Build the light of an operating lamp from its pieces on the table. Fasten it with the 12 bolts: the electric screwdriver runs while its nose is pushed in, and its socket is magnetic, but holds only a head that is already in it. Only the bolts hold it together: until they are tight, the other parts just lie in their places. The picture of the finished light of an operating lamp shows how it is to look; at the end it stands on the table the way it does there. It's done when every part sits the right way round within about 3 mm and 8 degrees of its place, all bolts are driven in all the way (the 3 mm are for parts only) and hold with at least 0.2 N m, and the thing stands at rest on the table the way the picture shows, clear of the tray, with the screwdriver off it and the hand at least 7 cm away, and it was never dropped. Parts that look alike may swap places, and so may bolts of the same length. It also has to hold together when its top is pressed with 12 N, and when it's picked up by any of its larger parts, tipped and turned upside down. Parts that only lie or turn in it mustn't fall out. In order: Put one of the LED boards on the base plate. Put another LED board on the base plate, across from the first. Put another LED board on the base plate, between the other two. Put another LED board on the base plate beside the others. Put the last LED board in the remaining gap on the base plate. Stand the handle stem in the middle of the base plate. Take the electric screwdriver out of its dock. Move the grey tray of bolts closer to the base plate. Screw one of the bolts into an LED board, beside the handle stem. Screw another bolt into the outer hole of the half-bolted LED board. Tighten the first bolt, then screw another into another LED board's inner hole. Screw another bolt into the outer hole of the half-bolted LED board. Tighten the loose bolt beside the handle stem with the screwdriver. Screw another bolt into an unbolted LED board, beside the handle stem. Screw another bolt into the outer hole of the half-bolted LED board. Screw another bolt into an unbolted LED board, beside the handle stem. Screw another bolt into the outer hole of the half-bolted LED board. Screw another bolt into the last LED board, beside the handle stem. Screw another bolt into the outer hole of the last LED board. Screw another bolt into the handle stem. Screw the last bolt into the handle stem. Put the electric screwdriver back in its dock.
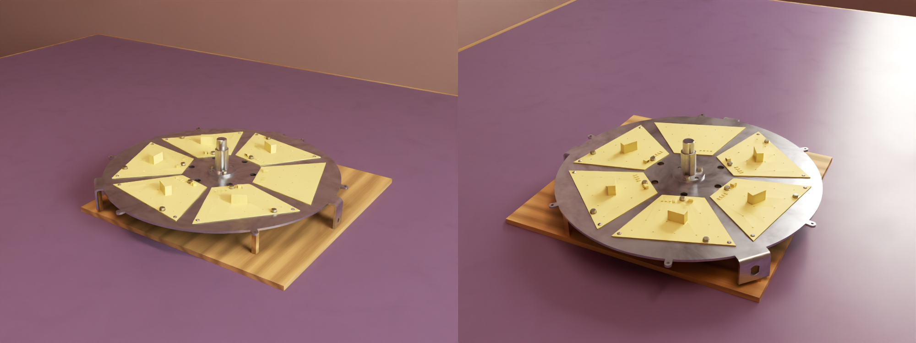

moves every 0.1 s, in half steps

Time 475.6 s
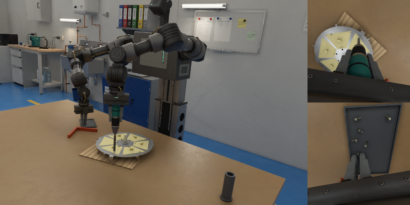C515 R402647627500600500586500552007e376548673 L467598523500600499401500488036e522501533

L499500499
hold
L501500499
L503498500
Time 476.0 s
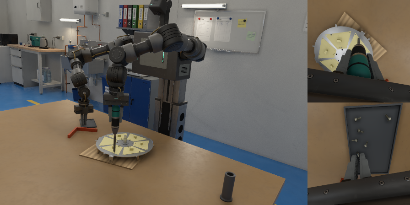C515 R402647627500600500586500552007e376548673 L467599522500600499401500488036e522502533

L503498503
L498496504
L497498503
L497498500
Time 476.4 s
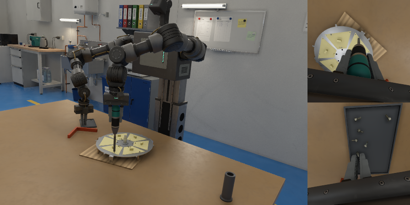C515 R402647627500600500586500552007e376548673 L467599523500600499401500488036e522502533

L499498499
L500498497
L501498499500500503500
L501498501
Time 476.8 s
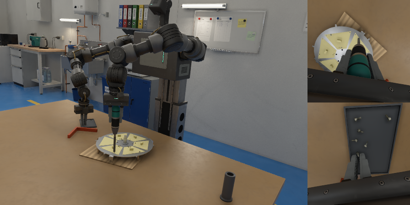C515 R402647627500600500586500552007e376548673 L467599522500600499401500488036e522502533

L501498501
hold
hold
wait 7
R501502501500500500493
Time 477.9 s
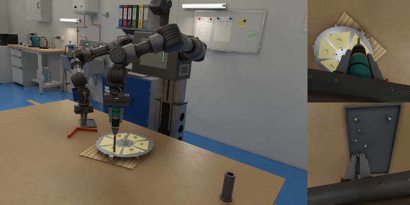C515 R402647627500600500586500552007e376548673 L467599522499600499401499488036e522502533

L499500501
L499502501
L499506501
L499506501
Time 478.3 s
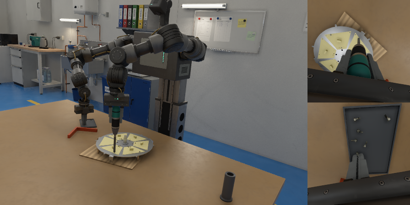C515 R403647627500600500586500552002e376548673 L467600523500600499401500488036e522502533

L500510500
L500510500
L499510499
hold
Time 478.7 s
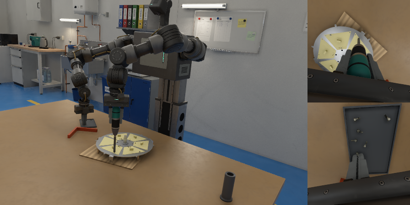C515 R403647627500600500586500552002e376548673 L467600523500600499401500488036e522503533

hold
L500508500
hold
L500508500
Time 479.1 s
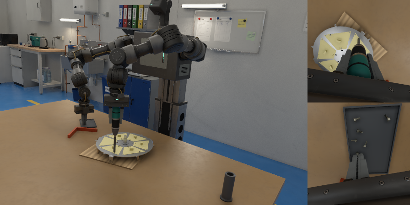C515 R403647627500600500586500552002e376548673 L467600523500600499401499488036e522503533

hold
hold
L499508499
hold
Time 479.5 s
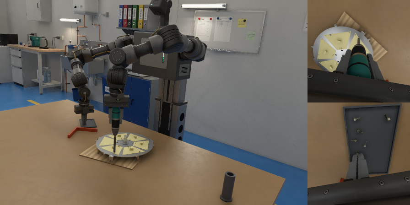C515 R403647627500600500586500552002e376548673 L467601523500600499401499488036e522503533

L500508500
L499508501
hold
hold
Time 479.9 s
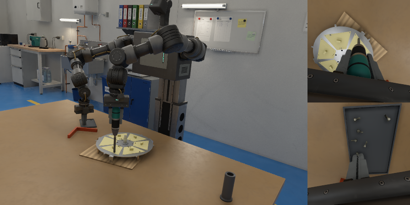C515 R403647627500600500586500552002e376548673 L467601523500600498401500488036e522503533

L499508499
hold
L500510500
hold
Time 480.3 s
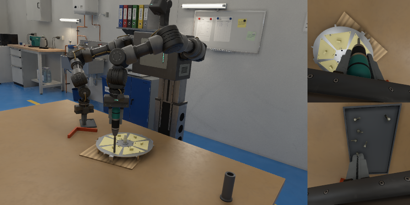C515 R403647627500600500586500552002e376548673 L467601523500600499401499488036e522503533

hold
L499508499
hold
hold
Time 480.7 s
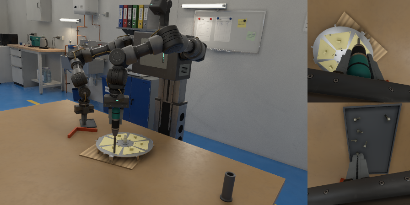C515 R403647627500600500586500552002e376548673 L467601523500600499401500488036e522504533

hold
hold
hold
L499508501
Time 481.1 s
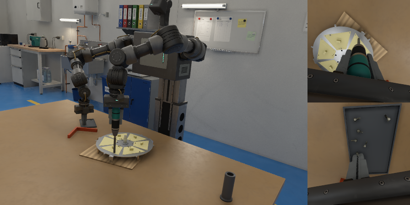C515 R403647627500600500586500552002e376548673 L467601523500600499401500488036e522504533

hold
hold
L500508500
hold
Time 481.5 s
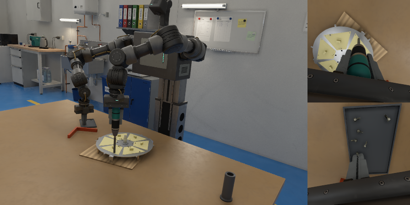C515 R403647627500600500586500552002e376548673 L467601523500600498401500488036e522504533

hold
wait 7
R500500500
R499480501 L499500499
R499458501500498500500 L499490499
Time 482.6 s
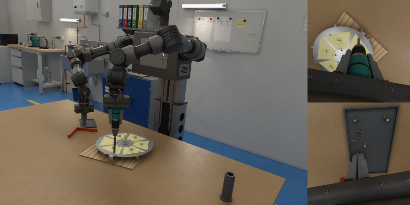C515 R403646627500600500586500552002e376548674 L467601523500600499401500488036e522503533

R499442499500478500500 L500480500
R500440500501452501500 L500470500
R503456503501428501500 L499448501
R503476506501416501500 L498436507500502500500
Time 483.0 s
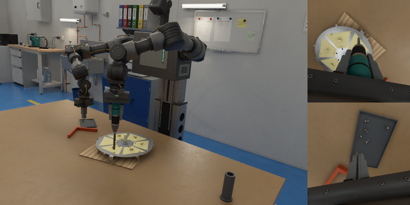C515 R403635627499600500563500578002e374541674 L467595522499600499401499488036e523500533

R498490504503410503500e497480491 L489438524500508500500
R494492503501410504500 L479448542500516500500
R489492500501410507500 L470464561500522500500
R486492497501410510500 L464476570500524500500
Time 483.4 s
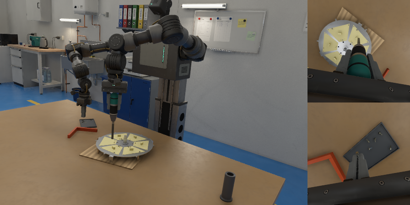C515 R402633627497600500514500599002e374537673 L464586529499600499400499497036e522493536

R481492488498410516500 L464484575500526500500
R478492479495410518500e497484491 L464486575500526500500
R476492468491412522500 L464486575500526500500e461484534
R479488454486412524500 L465486574501526499500
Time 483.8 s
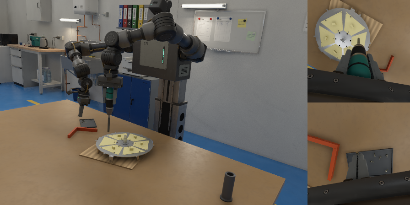C515 R397632623486599491449501586002e373535671 L455583546499600499401499516036e515491541

R485488440479414525500 L464484572500526500500
R495490431474416525500 L464486572500526500500
R508490418464420523500 L462484574501526501500
R523488410457420521500e494526555 L464484575503526500500
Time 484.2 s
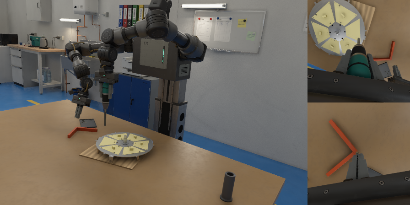C515 R397630608483592464411501545002e373536675 L448581560499600500406499534036e507488548

R541486409451424515500 L465484574500526500500
R558484413444426511500 L464484572500526500500
R578482419438428504500 L467484567500524500500
R590480429435432498500 L471486560500520500500
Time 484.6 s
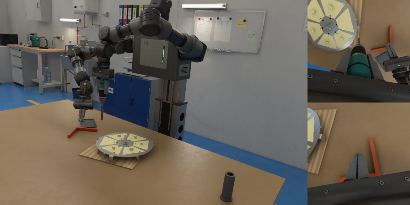C515 R409627591505572430400503496002e373544685 L441578573499600500413499549036e499486557

R599476445432436489500 L480490546500516500500
R609476461433438484500 L486494532501512501500e484492526
R610480471436444481500 L494496514
R607484471444452481500e535568464
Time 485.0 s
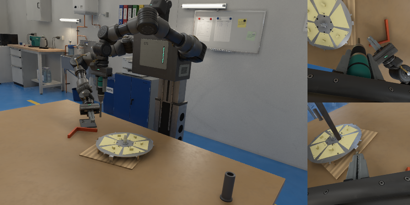C515 R427624584538540417408502460002e378558687 L439577579499600500416499555036e496485562

R580494469465468486500 L500496500500500500500
R549504465485486492500
R522508474
R509504489499500499500 L501498501
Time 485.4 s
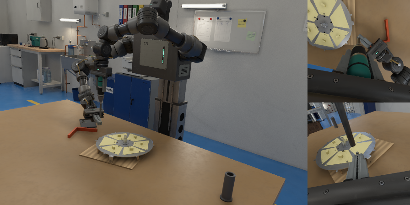C515 R438624578551524418415500447002e383566680 L439577579499600500417499555036e495485562

hold
hold
hold
hold
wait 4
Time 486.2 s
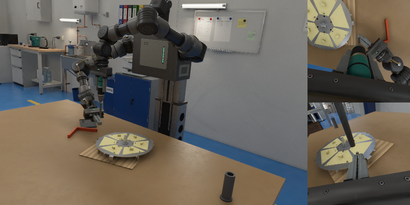C515 R438624578551524418415500447002e383566679 L439577579499600500416499555036e496485562

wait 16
R501498501 L501496501500498500500
R500490506 L501496501500488500500
R500482508 L500496500500476500500
R500476508 L501498499500464500500
